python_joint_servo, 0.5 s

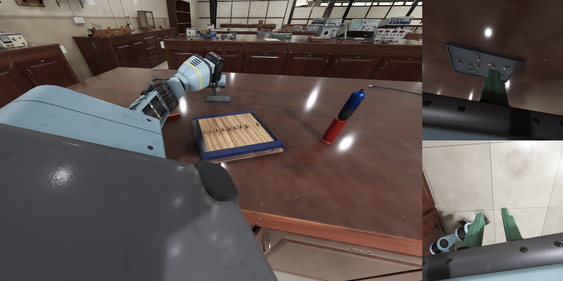R joints 58 121 -40 139 -81 59 -130, 300 -440 3, -1 0 -100, -34 -94 0, 31. L joints 93 76 -35 55 52 -79 -141, 490 825 55, 21 46 -86, -91 41 0, 0. Torso joints 237. Base. Head 70 41. Camera 194 79 385, 26 71 -65, 94 -34 0
right.servo_j([1.018, 2.118, -0.706, 2.432, -1.414, 1.021, -2.265])
right.gripper.move(0.031)
left.servo_j([1.618, 1.321, -0.614, 0.964, 0.911, -1.373, -2.461])
left.gripper.move(0.000)
torso.move(0.237)
base.move(0.000, 0.000, 0.000)
head.move(1.221, 0.714)

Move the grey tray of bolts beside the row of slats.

left.servo_j([1.614, 1.253, -0.623, 0.834, 0.881, -1.285, -2.509])
